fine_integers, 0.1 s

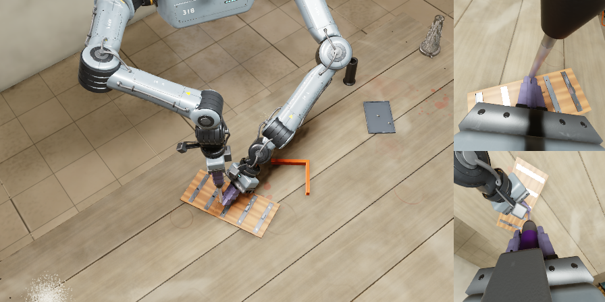R 507 -123 251, 1 0 -100, 98 -17 1, 33. L 503 -108 80, 24 -66 -71, -94 -34 0, 2. Base. Camera 1356 -250 1563, -57 11 -81, 28 96 -7
50745,-12296,25124,24069,20171,102,3340,50250,-10821,8001,20967,-14667,8593,186,0,0,0

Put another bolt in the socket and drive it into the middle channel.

50753,-12197,25223,20726,23605,103,0,50251,-10818,8100,20953,-14668,8607,0,8,-4,-1
